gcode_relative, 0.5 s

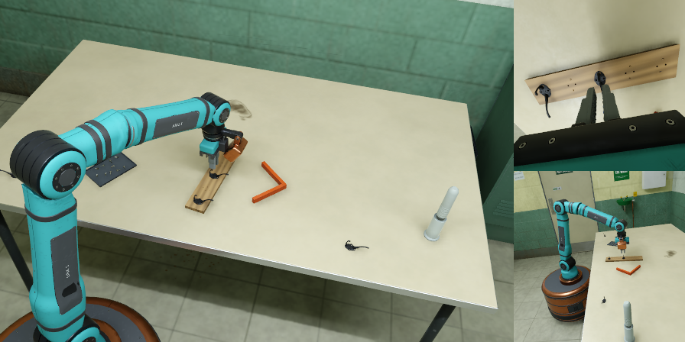R 694 -2 76, 1 0 -100, 96 29 1, 12. Base. Camera -185 -755 1199, 59 39 -71, 59 -80 5

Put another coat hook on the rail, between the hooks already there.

G91 G1 X10.3 Y-100.5 Z5.1 A0.1 B0.1 C-1.3 S11.5
